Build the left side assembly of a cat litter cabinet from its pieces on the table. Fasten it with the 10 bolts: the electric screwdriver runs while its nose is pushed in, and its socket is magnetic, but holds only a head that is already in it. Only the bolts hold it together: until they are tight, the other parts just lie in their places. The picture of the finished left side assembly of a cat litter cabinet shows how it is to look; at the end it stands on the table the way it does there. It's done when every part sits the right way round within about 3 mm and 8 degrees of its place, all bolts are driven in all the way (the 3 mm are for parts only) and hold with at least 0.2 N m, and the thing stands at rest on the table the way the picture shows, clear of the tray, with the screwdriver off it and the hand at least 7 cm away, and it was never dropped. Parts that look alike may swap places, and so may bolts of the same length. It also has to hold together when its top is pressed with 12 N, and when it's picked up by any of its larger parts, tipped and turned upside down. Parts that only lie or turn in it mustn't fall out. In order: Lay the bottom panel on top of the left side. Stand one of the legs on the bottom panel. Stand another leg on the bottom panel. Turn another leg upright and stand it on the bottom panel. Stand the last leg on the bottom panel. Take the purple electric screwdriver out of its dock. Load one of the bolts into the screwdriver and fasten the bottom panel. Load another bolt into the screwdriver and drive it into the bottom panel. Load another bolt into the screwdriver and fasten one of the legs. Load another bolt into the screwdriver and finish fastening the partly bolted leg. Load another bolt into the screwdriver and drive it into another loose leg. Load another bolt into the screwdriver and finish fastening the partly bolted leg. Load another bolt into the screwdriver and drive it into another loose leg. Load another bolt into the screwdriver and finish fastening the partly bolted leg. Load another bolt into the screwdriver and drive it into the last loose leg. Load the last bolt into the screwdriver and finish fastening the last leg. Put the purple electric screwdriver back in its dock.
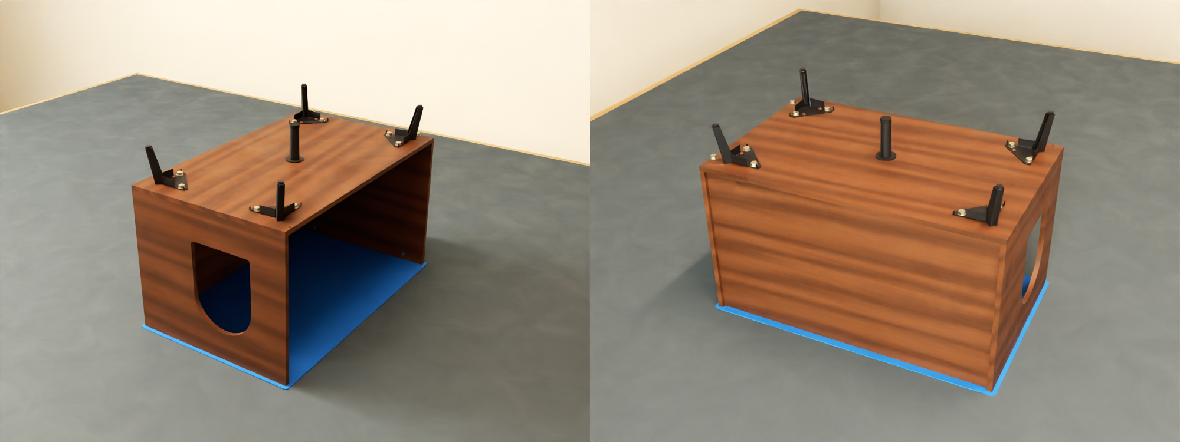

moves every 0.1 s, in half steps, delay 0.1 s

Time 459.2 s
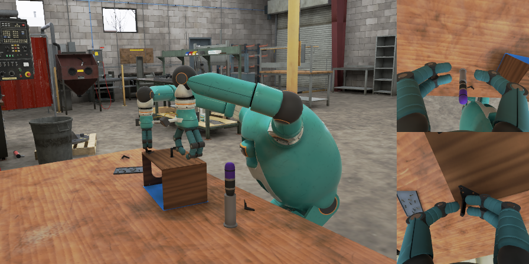C512 R439594630499600500515500401011t500485629i512513630m488514631e474542697 L488571509500600501447500585038t500528630i512473631m488473631e559535501

hold
hold
R500496500
R501484502
R501472502
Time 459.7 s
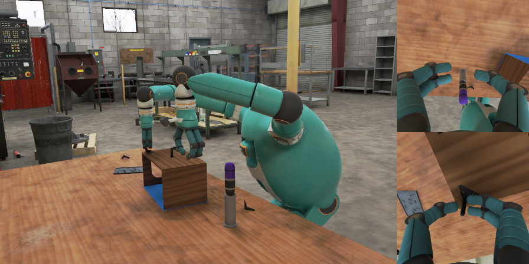C512 R439594631499600500515500401014t500484629i512515631m488515631e474542697 L488571509500600501447500585038t500528630i512473631m488473631e559535501

R500462500
R500460500
R500464500
R497474499
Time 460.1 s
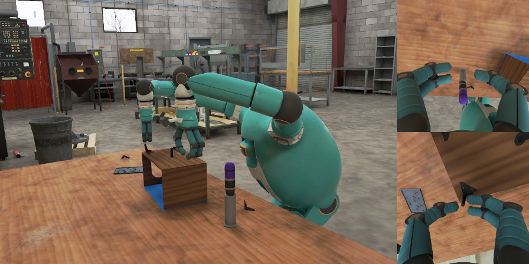C512 R440586631499600500515500401014t500484629i512515631m488515631e475539696 L488571509500600501447500585038t500528630i512473631m488473631e559535501

R500486500
R500496500
hold
hold
hold
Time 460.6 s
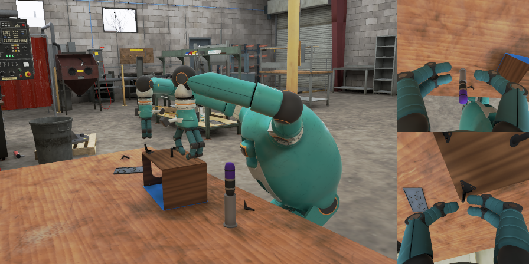C512 R439583631499600500515500401014t500484629i512515631m488515631e475538695 L488571509500600501447500585038t500528630i512473631m488473631e559535501

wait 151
R498494504
R494486513
R485486536
R475494561
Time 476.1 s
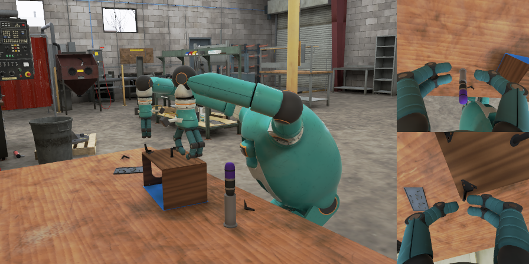C512 R439582632499600500515500401014t500484629i512515631m488515631e476537696 L488571509500600501447500585038t500528630i512473631m488473631e559535501

R467502581498500501500
R460508593499500503500e513502563
R462516596499502506500
R469524596499502510500
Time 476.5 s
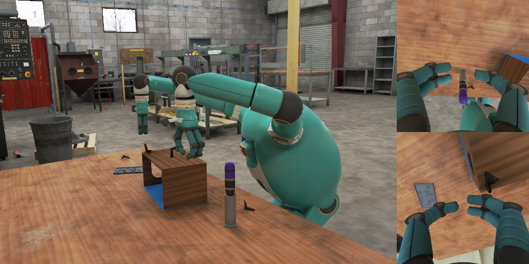C512 R432582648498600499515499401014t500484629i512515631m488515631e477538707 L488571509500600501447500585038t500528630i512473631m488473631e559535501

R468530594500500512500
R466530594500500512500
R463532593499502513500
R464534592499502513500t500499500i500501500m500501500
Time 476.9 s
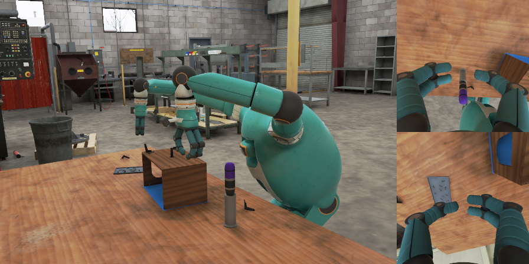C512 R425587668490600498514500401014t500484629i512515631m488515631e482541722 L488571509500600501447500585038t500528630i512473631m488473631e559535501

R467534593499502513500
R469532592499502513500
R467532593499502513500
R464532592499502513500i500501500e528510539
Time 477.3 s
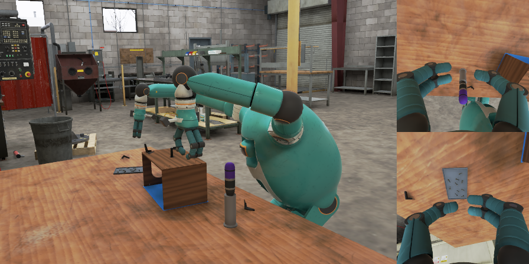C512 R417595688481598497512500401015t500483629i512516631m488516631e488545734 L488571509500600501447499585038t500528630i512473631m488473631e559535501

R464534592499502513500
R466536591499500513500
R466534594499500513500
R465532597499502513500t500499501
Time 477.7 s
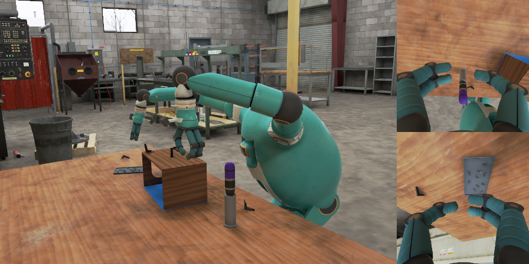C512 R409602708472596496512500401016t500483629i512516631m488516631e493548742 L488571509500600501447499585038t500528630i512473631m488473631e559535501

R467530596499502513500
R467530596499502513500t500499500
R467532593499502513500
R467534593499502513500m500501500
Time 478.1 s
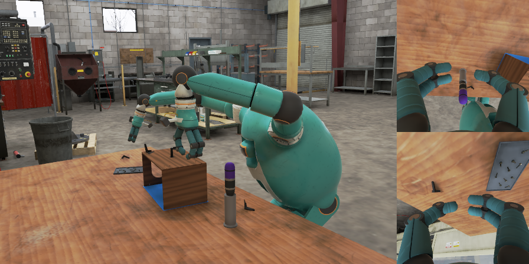C512 R402609729464593495511499401017t500482630i512516631m488516631e496552746 L488571509500600501447499585038t500528630i512473631m488473631e559535501

R468542583500502512500
R469550570500500512500
R474558548500500507500
R480564532501502504500e479532483
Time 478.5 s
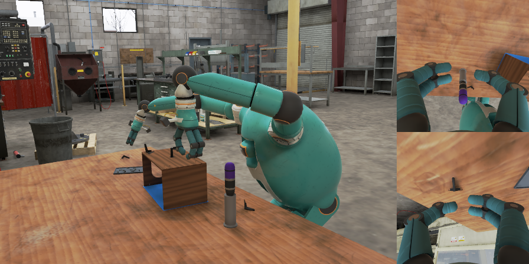C512 R395618746456590495510499400017t500482629i512516631m488517631e495558746 L488571509500600501447500585038t500528630i512473631m488473631e559535501

R487558513
R493544504
R497526499
hold
